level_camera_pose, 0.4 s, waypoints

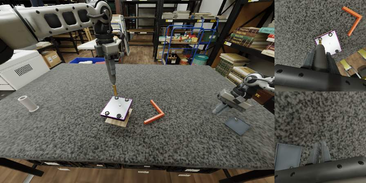R 435 412 321, -28 96 -1, -77 -22 60, 9. L -123 204 405, 0 100 0, 61 0 -79, 32. Base. Camera 469, 0 64 77, 100 0 0
R609603330472596499423478560009 L469551351500600500561500421032 B500500500

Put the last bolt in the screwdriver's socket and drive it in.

R643607331500600500408500539010 L469551351500600500561500421000
